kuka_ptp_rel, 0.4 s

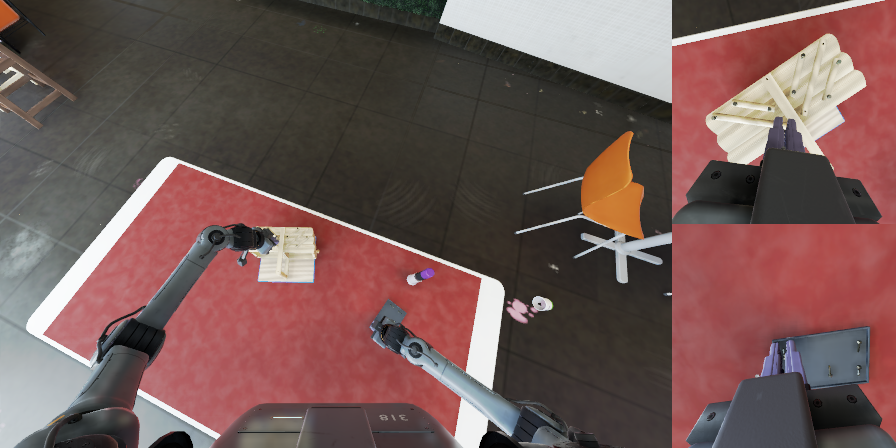R joints -16 32 -50 86 -6 -38 9, 158 -163 37, 13 17 -98, 80 -60 0, 10. L joints 16 36 -33 81 -53 -37 39, 474 247 193, 24 -22 -95, -71 -71 -1, 6. Torso joints 703. Base. Head 0 69. Camera 216 0 1050, 36 0 -93, 0 -100 0

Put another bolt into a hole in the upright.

R: PTP_REL {A1 0.96, A2 -0.87, A3 -0.41, A4 -2.49, A5 -0.29, A6 1.28, A7 -0.91}
R: GRIP(9.9)
L: PTP_REL {A1 0.05, A2 -0.51, A3 -0.49, A4 -1.07, A5 1.11, A6 0.22, A7 -0.98}
L: GRIP(0.2)
